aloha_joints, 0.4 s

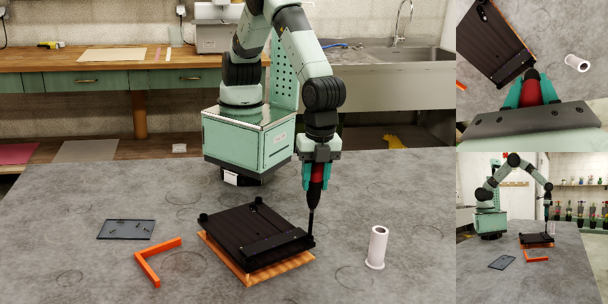R joints -50 41 11 91 -9 49 22, 287 413 219, -2 -2 -100, -67 74 0, 34. Camera 1141 840 712, -71 -58 -40, -63 78 0
[-0.870, 0.721, 0.187, 1.595, -0.158, 0.859, 0.381, 0.36]

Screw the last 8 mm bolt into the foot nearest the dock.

[-0.869, 0.724, 0.186, 1.598, -0.158, 0.852, 0.380, 0.00]
